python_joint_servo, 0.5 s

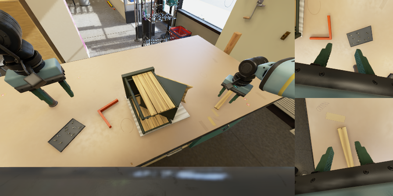R joints 105 53 -96 72 88 -75 67, 565 -434 77, 0 -1 -100, 74 68 0, 52. L joints 120 63 -83 120 -82 99 -93, 419 297 269, 0 0 -100, -49 87 0, 56. Torso joints 429. Base. Head 0 52. Camera 177 0 572, 62 0 -79, 0 -100 0
right.servo_j([1.825, 0.933, -1.676, 1.261, 1.544, -1.316, 1.163])
right.gripper.move(0.052)
left.servo_j([2.089, 1.108, -1.445, 2.097, -1.427, 1.728, -1.624])
left.gripper.move(0.056)
torso.move(0.429)
base.move(0.000, 0.000, 0.000)
head.move(-0.001, 0.908)

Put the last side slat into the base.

right.servo_j([1.736, 0.894, -1.673, 1.195, 1.525, -1.236, 1.143])
right.gripper.move(0.036)
